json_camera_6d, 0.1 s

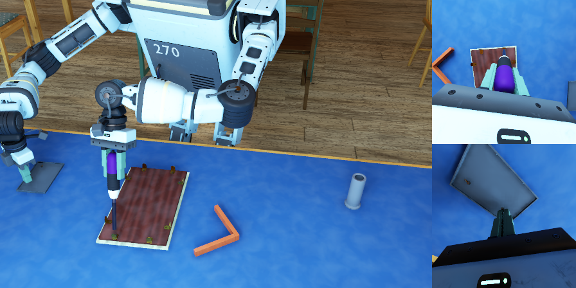R -599 107 1300, 1 81 58, 74 39 -55, 2. L -267 76 1076, -4 97 24, -91 -13 39, 32. Base. Camera 878, 0 -81 -59
{"right": {"position": [-0.599, 0.107, 1.300], "rotation": [0.670, -0.438, 0.600, 0.742, 0.387, -0.547], "gripper": 0.002}, "left": {"position": [-0.267, 0.076, 1.076], "rotation": [-0.408, 0.202, -0.891, -0.912, -0.132, 0.388], "gripper": 0.032}, "base": [0.000, 0.000, 0.000]}

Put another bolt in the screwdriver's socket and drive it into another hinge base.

{"right": {"position": [-0.599, 0.105, 1.299], "rotation": [0.670, -0.439, 0.599, 0.742, 0.387, -0.547], "gripper": 0.000}, "left": {"position": [-0.267, 0.076, 1.075], "rotation": [-0.408, 0.200, -0.891, -0.912, -0.132, 0.388], "gripper": 0.000}, "base": [0.000, 0.000, 0.000]}
